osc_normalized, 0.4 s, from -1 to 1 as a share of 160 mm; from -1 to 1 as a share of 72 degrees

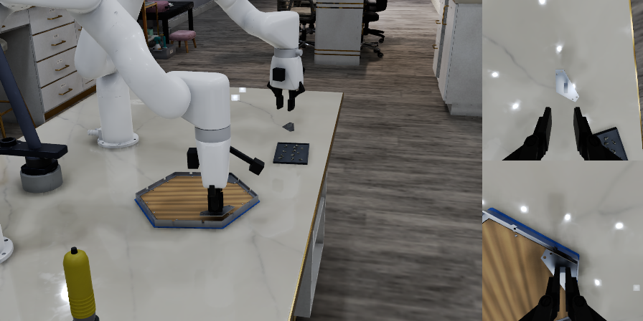R 497 -99 57, 0 0 -100, 17 -99 0, 7. L 549 545 90, 0 0 -100, 94 -35 0, 32. Camera 814 -1153 620, -22 89 -39, 97 23 -2

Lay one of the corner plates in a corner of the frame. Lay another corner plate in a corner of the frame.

[-0.006, 0.005, -0.014, 0.000, 0.000, 0.000, 0.99, 0.006, 0.009, -0.026, 0.000, 0.000, 0.000, 0.28]
